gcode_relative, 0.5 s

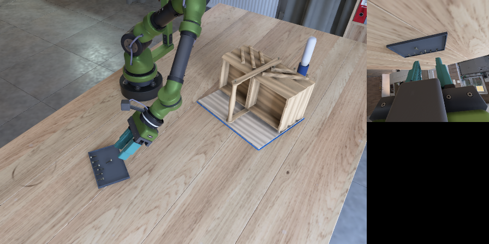R 213 -331 833, -39 -60 -70, 84 -55 1, 34. Camera 708 -728 1533, -41 59 -69, 82 57 1

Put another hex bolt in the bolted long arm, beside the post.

G91 G1 X-40.7 Y-11.9 Z-27.6 A-4.2 B3.1 C8.4 S34.4
